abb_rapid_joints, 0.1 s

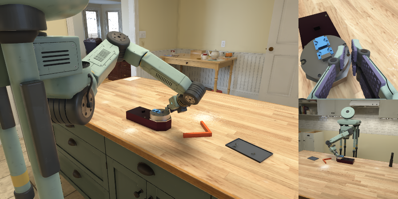R joints -34 113 115 111 114 103 -140, 759 66 856, 36 76 -55, 90 -43 0, 12. Torso joints 620. Base. Camera 0 -513 1222, 69 65 -32, 69 -73 -1
MoveAbsJ [-34.0,112.6,114.6,111.5,114.0,103.0,-139.7], vmax, fine, tool0;
g_MoveTo 12.1;
Set_torso [619.6];
Set_base [0.0,0.0,0.0];

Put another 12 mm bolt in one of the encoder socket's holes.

MoveAbsJ [-28.4,111.5,120.8,111.0,118.7,109.0,-144.5], vmax, fine, tool0;
Set_base [0.0,0.3,0.0];
